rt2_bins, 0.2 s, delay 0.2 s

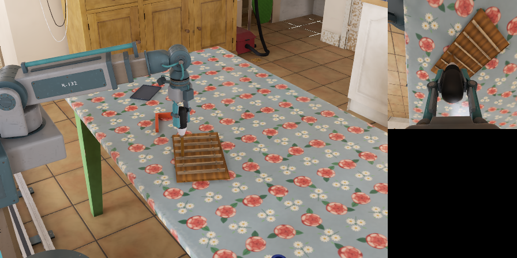R 536 -188 167, 0 0 -100, 96 28 0, 36. Base. Camera -124 -1386 914, 44 75 -50, 86 -52 -2

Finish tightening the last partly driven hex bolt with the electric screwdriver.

0 128 128 128 128 128 128 201 128 128 128
